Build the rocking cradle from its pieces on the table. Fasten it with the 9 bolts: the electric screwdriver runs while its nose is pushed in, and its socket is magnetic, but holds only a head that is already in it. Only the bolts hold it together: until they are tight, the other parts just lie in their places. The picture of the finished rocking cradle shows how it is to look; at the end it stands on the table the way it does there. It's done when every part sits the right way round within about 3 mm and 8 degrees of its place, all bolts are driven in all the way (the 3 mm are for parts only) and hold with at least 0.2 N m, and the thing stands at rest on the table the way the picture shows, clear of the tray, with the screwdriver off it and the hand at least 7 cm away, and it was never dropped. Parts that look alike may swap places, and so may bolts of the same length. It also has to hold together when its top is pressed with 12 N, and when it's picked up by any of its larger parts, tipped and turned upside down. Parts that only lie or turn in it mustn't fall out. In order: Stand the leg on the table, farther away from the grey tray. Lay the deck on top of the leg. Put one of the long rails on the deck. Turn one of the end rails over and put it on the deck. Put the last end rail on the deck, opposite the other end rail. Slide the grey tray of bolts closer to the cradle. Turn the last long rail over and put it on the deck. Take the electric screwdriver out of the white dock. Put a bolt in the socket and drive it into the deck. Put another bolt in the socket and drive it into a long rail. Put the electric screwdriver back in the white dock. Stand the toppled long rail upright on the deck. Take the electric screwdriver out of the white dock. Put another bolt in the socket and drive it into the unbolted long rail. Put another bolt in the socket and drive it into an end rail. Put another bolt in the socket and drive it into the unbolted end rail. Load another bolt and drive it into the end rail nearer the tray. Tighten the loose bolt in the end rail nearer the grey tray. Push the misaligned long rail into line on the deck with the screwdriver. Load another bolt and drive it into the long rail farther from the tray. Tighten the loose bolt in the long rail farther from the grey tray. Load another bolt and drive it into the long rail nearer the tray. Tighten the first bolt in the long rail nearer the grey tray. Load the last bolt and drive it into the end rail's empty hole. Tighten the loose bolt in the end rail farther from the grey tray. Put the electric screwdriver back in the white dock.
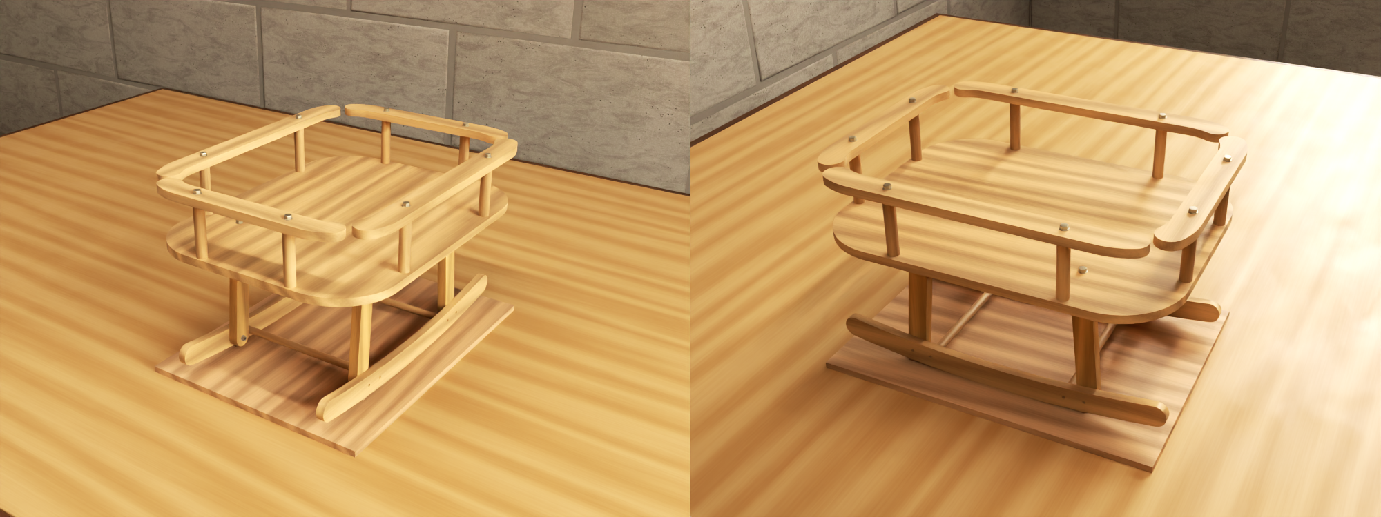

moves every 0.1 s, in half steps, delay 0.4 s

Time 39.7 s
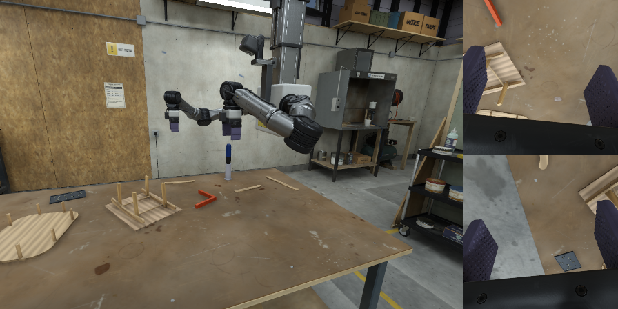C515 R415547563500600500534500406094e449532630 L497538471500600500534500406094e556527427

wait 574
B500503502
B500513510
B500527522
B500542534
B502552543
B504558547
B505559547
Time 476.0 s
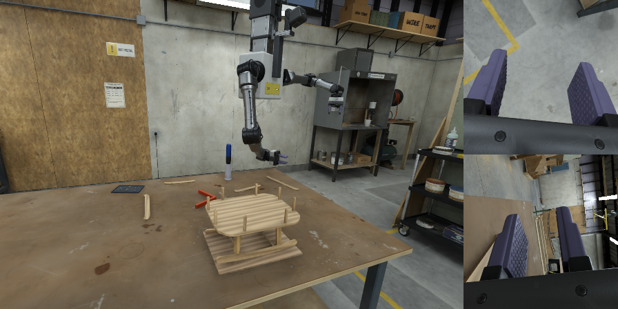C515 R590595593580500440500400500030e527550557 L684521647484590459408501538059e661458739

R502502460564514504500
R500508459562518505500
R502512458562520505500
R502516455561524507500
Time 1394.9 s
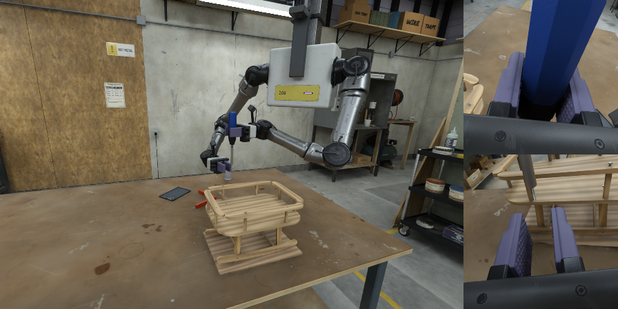C515 R495576485555500417417500445022e486542596 L495533477412501452452501588032e605553461

R584468491500490500500 L573484438
R584466491500490500500 L572488434e587466447
R582466492500490500500 L574494432
R579468495500490500500 L572502431
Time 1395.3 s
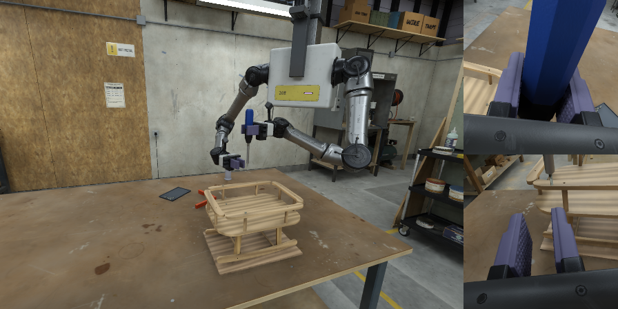C515 R512572486562501421421500438022e487542598 L512530469412501452452501588032e621553452

R571470500500490500500 L569514434
R549476512500490500500 L556534446
R525484518500490500500e483492499 L537548463
L516548482
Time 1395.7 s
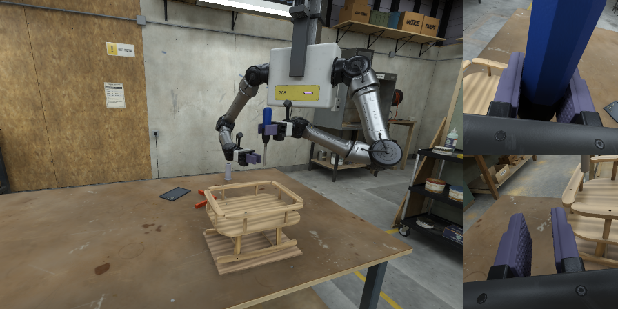C515 R530564484567501426426500433022e487543596 L528527455412501452452501588032e640546442

R500498503 L503538494
hold
L500506500
hold
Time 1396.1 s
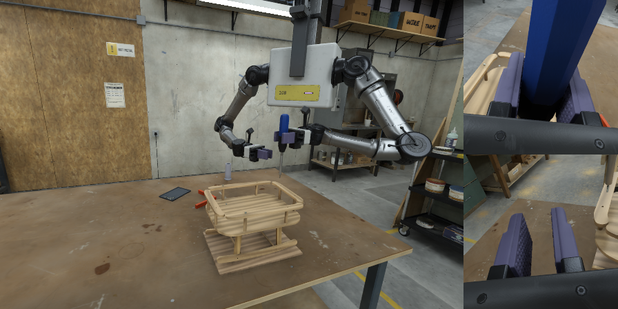C515 R541560485572501430430500428022e484542594 L540532444412501452452501588032e658539439

L500498500
hold
hold
hold
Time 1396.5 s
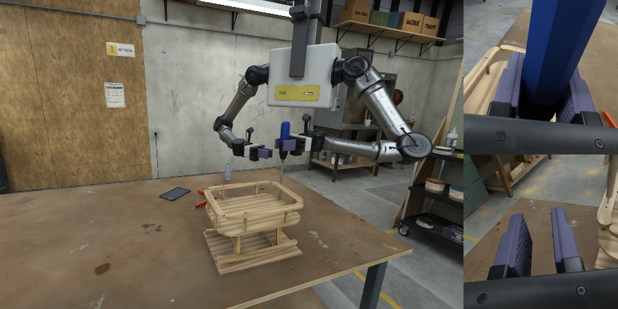C515 R541559486573501431431500427022e484542594 L541539443413501452452501587032e659540440

hold
hold
hold
hold
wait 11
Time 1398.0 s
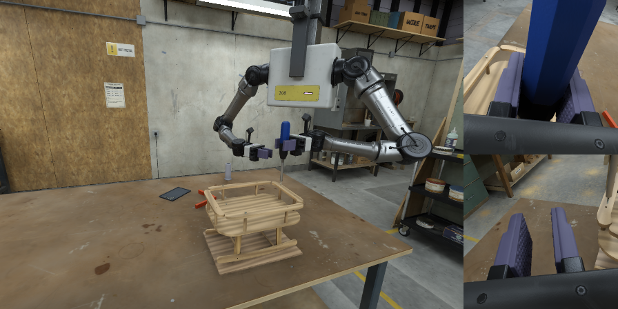C515 R541559486573501431431500427022e484542594 L541539443413501452452501587032e659540440

hold
hold
hold
hold
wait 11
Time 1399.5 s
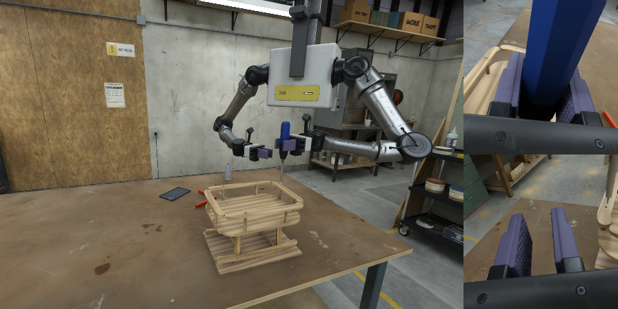C515 R541559486573501431431500427022e484542594 L541539443413501452452501587032e659540440

hold
hold
hold
hold
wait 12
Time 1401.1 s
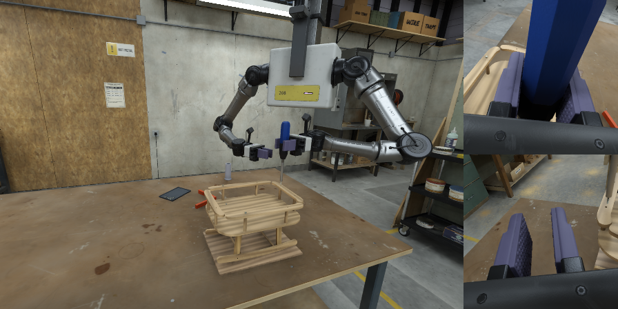C515 R541559486573501431431500427022e484542594 L541539443413501452452501587032e659540440

hold
hold
hold
hold
hold
